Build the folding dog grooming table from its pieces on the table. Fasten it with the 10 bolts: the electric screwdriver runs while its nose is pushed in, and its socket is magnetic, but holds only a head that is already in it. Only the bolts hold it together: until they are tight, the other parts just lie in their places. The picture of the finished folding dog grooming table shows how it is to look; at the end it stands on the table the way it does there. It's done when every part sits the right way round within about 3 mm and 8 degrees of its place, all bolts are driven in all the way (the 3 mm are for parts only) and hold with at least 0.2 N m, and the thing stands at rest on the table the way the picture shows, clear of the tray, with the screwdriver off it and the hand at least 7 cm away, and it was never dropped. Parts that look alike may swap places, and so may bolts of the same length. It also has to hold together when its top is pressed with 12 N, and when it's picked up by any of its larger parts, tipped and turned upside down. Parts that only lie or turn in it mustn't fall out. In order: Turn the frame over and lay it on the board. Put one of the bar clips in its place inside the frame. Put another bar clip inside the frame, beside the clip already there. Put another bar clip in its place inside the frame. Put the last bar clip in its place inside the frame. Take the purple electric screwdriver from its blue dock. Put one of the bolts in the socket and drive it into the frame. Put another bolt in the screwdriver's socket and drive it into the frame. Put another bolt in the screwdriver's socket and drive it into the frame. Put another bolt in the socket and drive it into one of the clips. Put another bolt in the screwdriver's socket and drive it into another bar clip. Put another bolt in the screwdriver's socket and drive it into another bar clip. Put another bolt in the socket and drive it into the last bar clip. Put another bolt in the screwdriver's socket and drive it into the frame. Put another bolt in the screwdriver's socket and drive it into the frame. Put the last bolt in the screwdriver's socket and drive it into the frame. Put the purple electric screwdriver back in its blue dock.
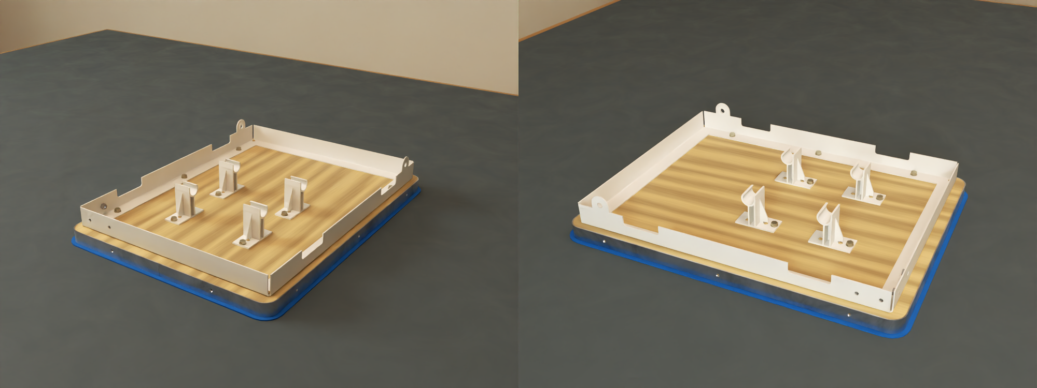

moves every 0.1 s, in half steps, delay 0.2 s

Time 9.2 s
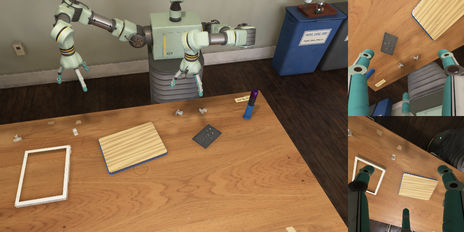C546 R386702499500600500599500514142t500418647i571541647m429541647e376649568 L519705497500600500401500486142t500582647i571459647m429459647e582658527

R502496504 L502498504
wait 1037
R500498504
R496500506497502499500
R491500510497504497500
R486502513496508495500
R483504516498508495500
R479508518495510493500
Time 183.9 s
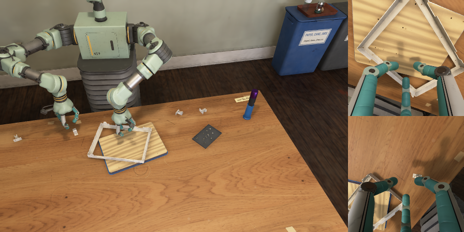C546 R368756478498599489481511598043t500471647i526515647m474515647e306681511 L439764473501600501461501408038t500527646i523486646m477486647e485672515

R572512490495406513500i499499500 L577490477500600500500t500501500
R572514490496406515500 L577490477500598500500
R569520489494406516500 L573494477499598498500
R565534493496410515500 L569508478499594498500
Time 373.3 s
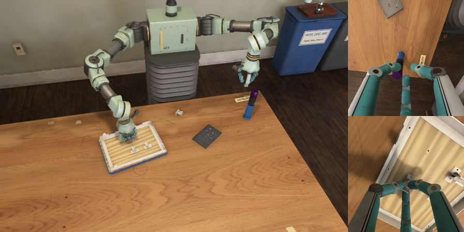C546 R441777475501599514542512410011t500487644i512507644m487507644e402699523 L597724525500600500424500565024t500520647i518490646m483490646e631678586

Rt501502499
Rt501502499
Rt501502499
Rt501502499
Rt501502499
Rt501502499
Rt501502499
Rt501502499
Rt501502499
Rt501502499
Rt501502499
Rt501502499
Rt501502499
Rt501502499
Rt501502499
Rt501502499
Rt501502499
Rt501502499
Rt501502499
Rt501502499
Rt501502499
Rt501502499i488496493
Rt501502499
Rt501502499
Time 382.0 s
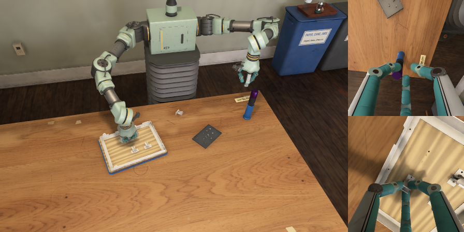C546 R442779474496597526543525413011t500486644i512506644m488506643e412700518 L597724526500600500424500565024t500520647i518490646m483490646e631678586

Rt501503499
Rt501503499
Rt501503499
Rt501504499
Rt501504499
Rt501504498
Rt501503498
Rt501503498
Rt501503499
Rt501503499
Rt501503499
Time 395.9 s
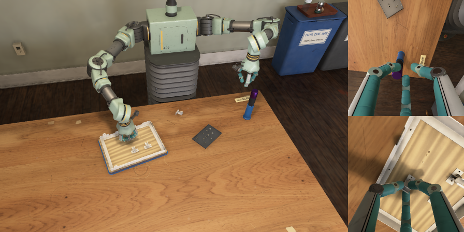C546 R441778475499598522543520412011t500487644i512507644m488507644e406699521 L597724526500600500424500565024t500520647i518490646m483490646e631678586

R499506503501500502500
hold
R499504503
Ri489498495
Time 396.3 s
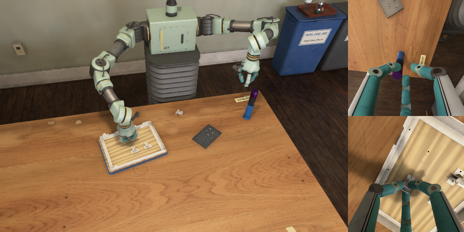C546 R442779474498597524542523412011t500487644i512506644m488507644e409700519 L597724526500600500424500565024t500520647i518490646m483490646e631678586

hold
hold
Ri488498495
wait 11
Rt501503499
Rt501503499
Rt501503499
Rt501503499i488499495m511498495
Rt501503499
Rt501503499
Rt501503499
Rt501503499
Rt501503499
hold
hold
hold
hold
hold
hold
Ri489499495
Rt501503498
Rt501503498
Rt501503499
Rt501503499
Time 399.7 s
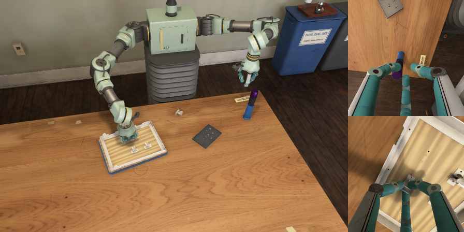C546 R442779474498597524542523412011t500486644i512506644m488506644e410700519 L597724526500600500424500565024t500520647i518490646m483490646e631678586

Rt501503499
Rt501503499
Rt501503499
Rt501503499
Rt501503499
Rt501503499
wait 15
Rt501503498
Rt501503498
hold
Rt501503499
Rt501503499i489499496
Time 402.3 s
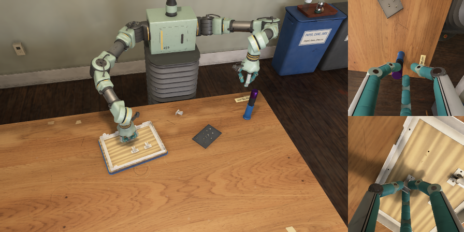C546 R442779474498597524542523412011t500486644i512506644m488506644e410700519 L597724526500600500424500565024t500520647i518490646m483490646e631678586

Rt501503499
Rt501503499
Rt501503499
Rt501503499
Rt501503499
Rt501503499
Rt501503499
Rt501503499
Rt501503499
Rt501503498
Rt501503498
Rt501503499
Rt501503499
Rt501503499i489499495
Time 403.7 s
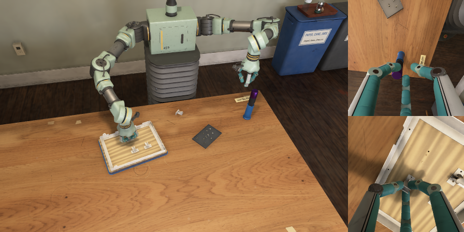C546 R442779474498597524542523412011t500486644i512506644m488506644e410700519 L597724526500600500424500565024t500520647i518490646m483490646e631678586

Rt501503499
Rt501503499
Rt501503499
R499500503497500497500t501503499
R500498504494498496500t501503499
R498496505494498496500t501503499
R498498505494498496500t501503499
Rt501503498
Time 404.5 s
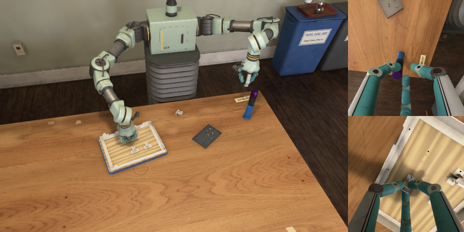C546 R442779474499597523543521412011t500486644i512506644m488506644e408700520 L597724525500600500424500565024t500520647i518490646m483490646e631678586

R499502503497500499500t501503498i489498495
R499504503
Rt501503499
R499504503t501503499
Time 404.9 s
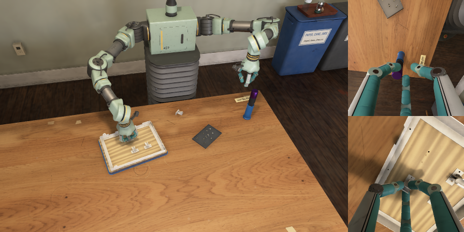C546 R441779475500598520544518412011t500487644i512507644m488507644e406700521 L597724525500600500424500565024t500520647i518490646m483490646e631678586

Rt501503499
Rt501503499
Rt501503499
Rt501503499
Rt501503499
Rt501503499
Rt501503499m511499495
Rt501503499
Rt501503499
Rt501503499
Rt501503499
Rt501503499
Rt501503499
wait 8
Rt501503498
Rt501503498
hold
Rt501503499
Rt501503499i490498496
Rt501503499
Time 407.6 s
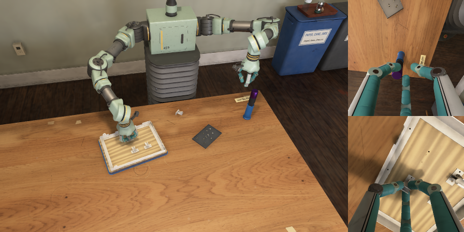C546 R441779475500598520544518412011t500486644i512506644m488506644e406700521 L597724526500600500424500565024t500520647i518490646m483490646e631678586

Rt501503499
Rt501503499
Rt501503499
Rt501503499
Rt501503499
Rt501503499
Rt501503499
Rt501503499
Rt501503499
Rt501503499
Rt501503498
Rt501503498
Rt501503499
Rt501503499
Rt501503499
Rt501503499
Rt501503499
Rt501503499
Rt501503499
Rt501503498
Rt501503498
Rt501503499
Rt501503499
Rt501503499
Rt501503499
Rt501503499
Rt501503499
Rt501503499
Rt501503498
Rt501503498
Rt501503499
Rt501503499i489498495
Rt501503499
Rt501503499
Rt501503499
Rt501503499i490498496
Rt501503499
Rt501503499
Rt501503499
Rt501503498
Rt501503498
Rt501503499i489498495
Rt501503499
Rt501503499
Rt501503499
Rt501503499
Rt501503499i490498496
Rt501503499
Rt501503499
Rt501503499
Rt501503498i489498495
Rt501503498
Rt501503499
Rt501503499
Rt501503499i490498496
Rt501503499
Rt501503499
Rt501503499i489498495
Rt501503499
Rt501503499
Rt501503499
Rt501503499
Rt501503499i490498496
Rt501503499
Rt501503498
Rt501503498m510499495
Rt501503498i489498495
Rt501503499
Rt501503499
Rt501503499
Rt501503499
Rt501503499
Rt501503499
Rt501503499
Rt501503499
Rt501503499
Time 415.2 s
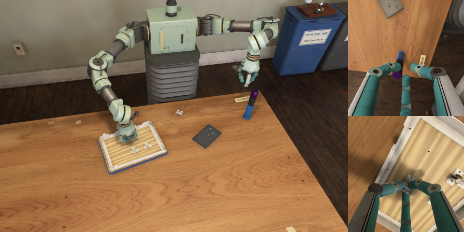C546 R441779475500598520544518412011t500486645i512506644m488506643e406700521 L597724526500600500424500565024t500520647i518490646m483490646e631678586

Rt501503499
Rt501503499
Rt501503499
Rt501504499
Rt501504499
Rt501504499
Rt501504498
Rt501504498
Rt501504498i490498496
Rt501503499
Rt501503499
Rt501503499
Rt501504498
Rt501504498
Rt501504498
Rt501503499
Rt501503499
Rt501503499
Rt501504498
Rt501504498
Rt501504498
Rt501504498
Rt501504499
Rt501503499i489498496
Rt501504498
Rt501504498m510499496
Rt501504498i489498495
Rt501504498
Rt501503498
Rt501503499
Rt501503499
Rt501504499i490498496
Rt501504498
Rt501504498
Rt501504498
Rt501504498i489498495
Rt501503498
Rt501503499m510498496
Rt501503499
Rt501504499
Rt501504499
Rt501504498
Rt501504498
Rt501504498
Rt501504498
Rt501504498
Rt501504498
Rt501503499
Rt501503499
Rt501504499
Rt501504498 L496498502
Rt501504498 L490502502500494500500
Rt501503499i492499497m508499497 L477508503500486500500m499499500
Rt500501500i497499499m503500499 L457518506500470500500
Rt500499500i501500500m499500500 L435526507500456500500t500501500i501500500
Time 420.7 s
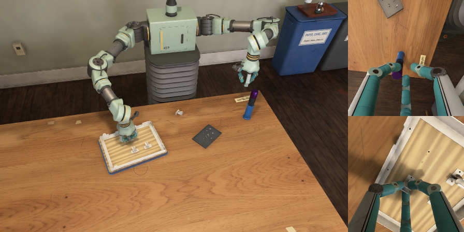C546 R442779475500598520544518412011t500487644i512506644m488506644e406700521 L596724526500600500423500564024t500520647i518490646m483490646e631678585

R499502503t500498500i502501500m498501500 L412536508500438500500
Rt500496500i503502500m497502500 L395542509500426500500m499500500
Rt500495500i504503500m496503500 L383546512500416500500
Rt500492501i507505502m494504502 L379548512497414499500t500501500i501499500
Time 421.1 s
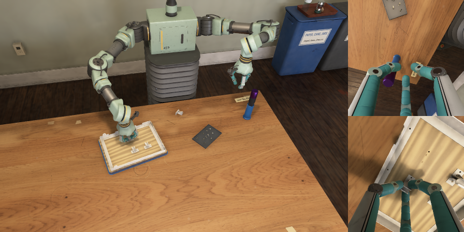C546 R441779475500598520544518412014t500485645i513506644m486507644e406700521 L587729526500600500411500545025t500521647i518490646m482490646e629681581

Rt500493501m494504502 L379550512498412501500m499499500
Rt500495501i505504502 L381552508498414501500
R501492502m497502501 L381554508501412502500
R501484502 L380554511500412500500t500501500
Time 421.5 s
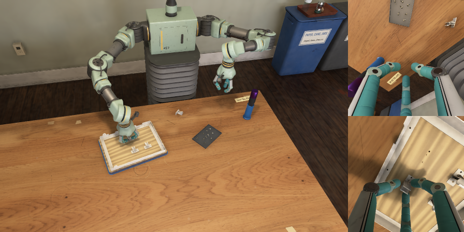C546 R441779475500598520544518412029t500477646i519511645m480511645e406700521 L566738527501600500400501496027t500522647i519489646m481489646e622688568

R501470502t500499501m499501501 L383554512500412500500
R502456504i501501500 L385552511498414501500i501500500m499500500e409576433
R501442502 L384552509498414501500
R499434503e504464498 L384550509498414501500t500501500i501499500
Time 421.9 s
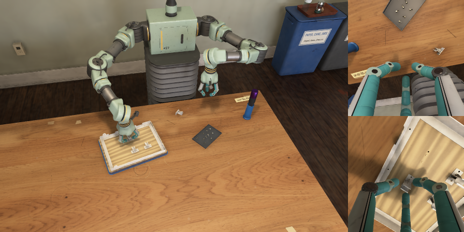C546 R441778475500598520544518412035t500474646i522513646m478512646e406699521 L545747528501600501415501447029t500523647i519489647m481489646e609699554

R501440502 L383548508500412500500m499499500
R501454502 L385550507500414500500e397548460
R502476504 L397558508498422501500
L414562507498432501500e424540481
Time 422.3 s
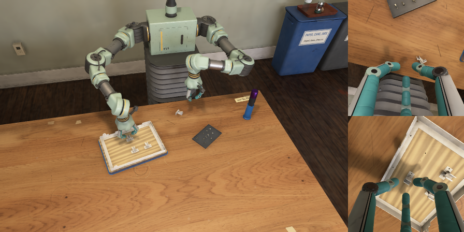C546 R441767474500598520544518412036t500474647i523513646m477513647e405693522 L525756529501600501453501412031t500524647i520488647m480489647e592711544

L443564505498454501500
L471562504e477532502
L493550503498492501500
L501532502
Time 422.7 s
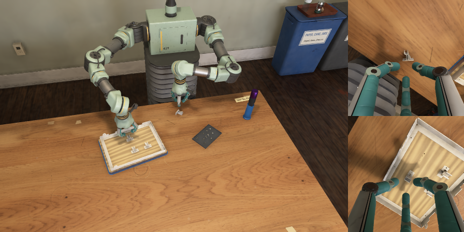C546 R441765474500598520544518412036t500474647i523513646m477513647e405691522 L509767530501600501493501400031t500524647i520488647m479488647e577719540

L503516501
hold
L501500502
hold
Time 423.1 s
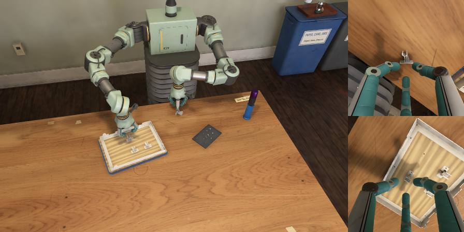C546 R441765474500598520544518412036t500474647i523513646m477513647e405691522 L508774530501600500496500400031t500524647i520488647m479488647e576723540

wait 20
L502500504
L502508504
L501520502501500502500
L503536501e504516505
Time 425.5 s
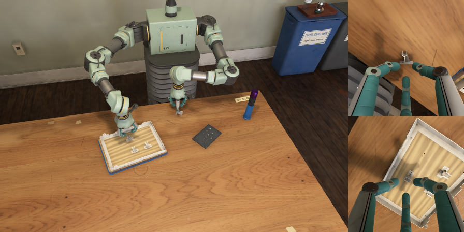C546 R441765474500598520544518412036t500474647i523513646m477513647e405692522 L508775530501600500496500400031t500524647i520488647m479488647e576723540

L503544501
L503544503
L501536502
L501524502
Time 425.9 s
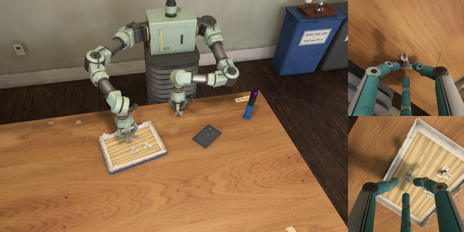C546 R441765474500598520544518412036t500474647i523513646m477513647e405692522 L508781530500600501496501400031t500524647i520488647m479488647e577726541

L501514502
hold
hold
Lt500498500i499501500m501501500
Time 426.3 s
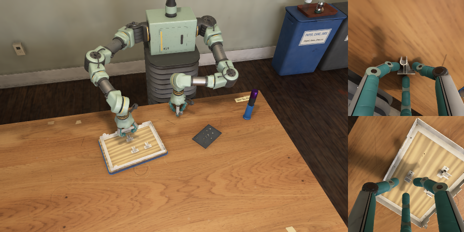C546 R441765474500598520544518412036t500474647i523513646m477513647e405692522 L508786529500600500496500400031t500524647i520488647m479488647e577729542

Lt500497499i498502499m502502499
Lt500494498i493504497m507504497
Lt500493497i492505496m509505496
L501498502
Lt500497499i496502499m504502499
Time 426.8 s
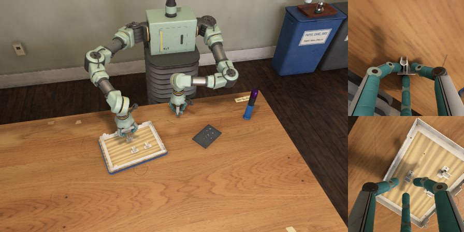C546 R441765474500598520544518412036t500474647i523513646m477513647e405692522 L508786530500600500496500400022t500519645i516491645m483491645e577729542

hold
Lt500498500i498502500
Lt500497499m501501500
Li497503499
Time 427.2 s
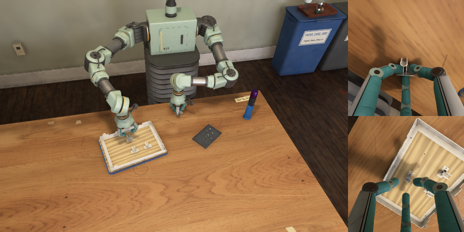C546 R441765474500598520544518412036t500474647i523513646m477513647e405692522 L508786529500600501496501400013t500517644i512492644m489493643e577729542

Lt500497499m501501500
hold
Lm501500500
Li497504499
Lt500497499
Li497504498m501501500
Lt500496499
hold
Li497504498m502501500
Lt500496499i496504498
Li496505498
hold
Lt500495498
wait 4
R502488504 L501496502
R502478504 L501492502
R503456503 L501488502i496506497m501500499
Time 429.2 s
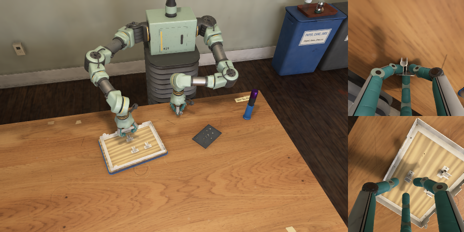C546 R441765474500598520544518412036t500474647i523513646m477513647e405692522 L508786529500600500496500400010t500515646i512493645m491495644e577729542

R503436503 L502486504
R510418507498484496500 L502482504t500496498
R519410513499460492500 L502474504t500495498i495505497m502501499
R529422520499434487500 L502468504t500497499i497503499m501501500
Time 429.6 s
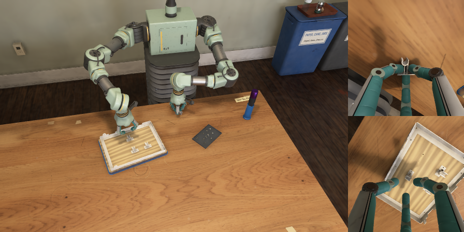C546 R441759474500598520544518412036t500474647i523513646m477513647e405689522 L508785529500600501496501400009t500515645i512494644m491495644e577728542

R535442524498418486500 L501464502i496503498m502501499
R537464525497410484500 L501462502500506504500t500497499i495503498
R539474524497406484500 L504458498498514510500t500496499
R541480524497406484500 L505454498494522516500
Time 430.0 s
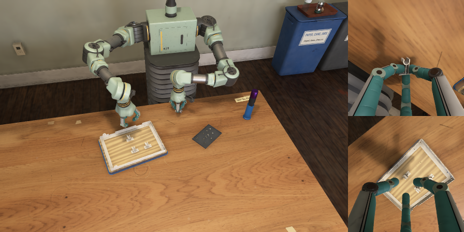C546 R445746477500598519570514430036t500474647i523513646m477513647e405680523 L508780530500600500496500400008t500514645i511495644m491495644e577725541

R544482525497406484500 L508454499492526517500i495503497m503501499
R544486525497406484500 L510460498491530519500t500496498m503502499
R543488523497404484500t500501500i499499500 L511466495489534520500
R541492524495404485500 L513472494486536523500i495504497
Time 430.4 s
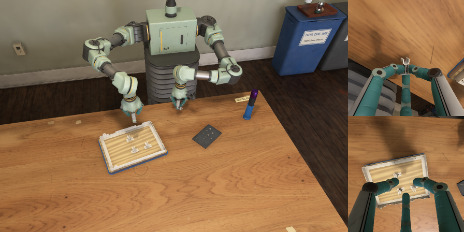C546 R452743480500598517598504479036t500474647i523513646m477513647e406677524 L508773529492600498486497401007t500513645i510494645m491495644e581722542

R541492524495406485500 L511474495484538524500
R541492524498406486500 L512478497484538524500
R541492524498406486500 L510480498482538523500i494504497
R540492522498404486500 L512484497479538522500
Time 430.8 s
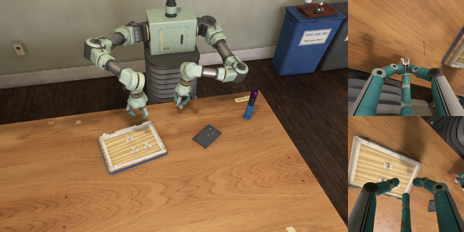C546 R459741484500599515593495535035t500475647i522513646m477513647e408676523 L509768528479598494466487407007t500513645i510494644m491495644e590722545

R540492522496404486500m501500500 L511484495477536523500m503501499
R540490522496404486500e524486494 L509484496477536523500i494503497
R539492524497406488500 L509484496477536521500
R537492525497406488500 L509486496474536520500
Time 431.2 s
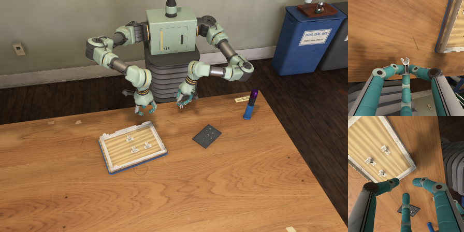C546 R466740487500599514558489580035t500475647i522513646m478513647e410674523 L511765527464593489449471419007t500513645i510494645m491495644e598724551

R538494527497406488500 L509486496472534521500
R539492524497404488500 L508488494472532521500
R541492524497404488500t500501500 L508488494472532521500
R541492524498404490500 L508488494469530520500
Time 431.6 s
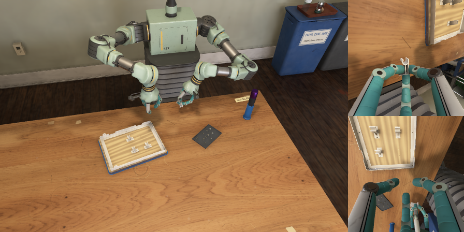C546 R473740491500599512505488599034t500475647i522513646m478513647e413672522 L512763526450585485438452437007t500513645i510494645m491495644e606728557

R539490524496406491500 L509486496467530519500
R539490524496406491500 L507488497467530519500
R540490526496404491500 L509488496465528520500
R537492525499404492500 L508490494464526518500
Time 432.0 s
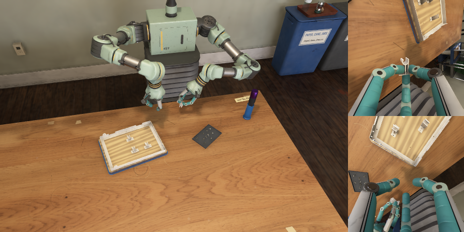C546 R480739495500599510449491586034t500476647i522513646m478513647e417670521 L513760524437575481435436460007t500513645i510494645m491495644e612731565

R536492523499404492500i499499500m501499500 L507490497464526518500
R538492523499406492500 L507490495462524517500
R538492523497404493500 L507490495462522517500
R538492523497404493500 L507492495460522518500
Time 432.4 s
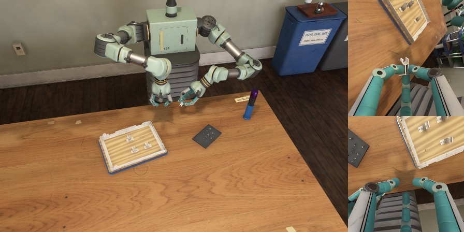C546 R486737499499600508410496544033t500476647i521512646m478513647e422668521 L514759523426564477438423486007t500513645i510494645m491495644e616735572

R538492523497404493500 L507490497460520518500
R538492523498404495500 L507490495460518518500
R538492523498404495500t500501500 L507490495459518516500
R539492524498404495500 L508490494456516515500
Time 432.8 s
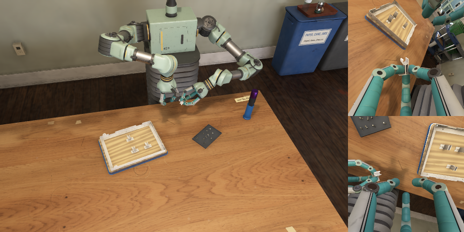C546 R493736503499600507401500488032t500476647i521512646m479512647e427667520 L515757522417550475446417513007t500513645i510494645m491495644e619738579

R537492525498406495500 L507490497456514515500t499497499
R537492525498404496500 L505488498456512515500t499497499
R536492523498404496500 L505490496456512515500t499497499
R538492523498404496500 L505490496454510516500
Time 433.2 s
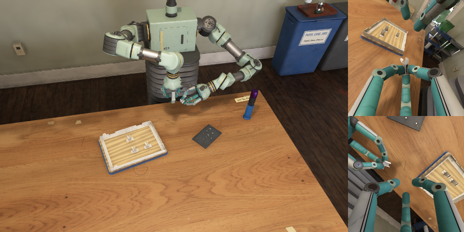C546 R500736507499600505424503436031t500477647i521512646m479512647e433665520 L517755521411535472456419539007t500513645i510494645m491495644e620743584

R537492521498404496500m501500500 L506490493454508516500t499497498m504501498
R537492521498404496500 L505490496458506514500t499497498
R536492523497404497500 L505492496464506512500t499497499
R536492523497406499500 L501492497467504510500t499497499
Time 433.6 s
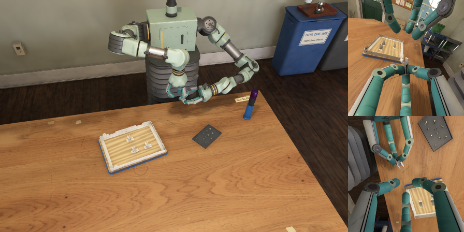C546 R507735510499600503471503404031t500477647i521512646m479512647e439663520 L518753520406519471466429562007t500513645i509494645m491495644e618750590

R536494523497406499500 L501492497470502511500t499497499
R533494520499414498500 L499494498474502509500t499497499
R530496518499424498500 L499496498481500506500t499497499
R522494515500442500500 L497496499486500504500t499497499
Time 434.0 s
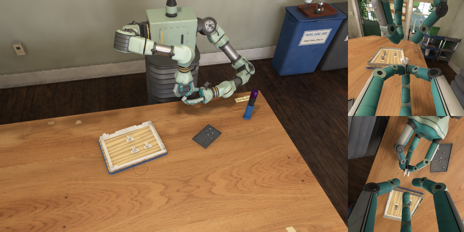C546 R513734514499600501528502404031t500477647i521512646m480512647e445662520 L519752519405507470472441576007t500513645i509494645m491495644e614757593

R514496511498460501500 L498496501490500502500t499497499
R506496508498478501500 L498494501492500501500
Lt499497498
Lt499497498
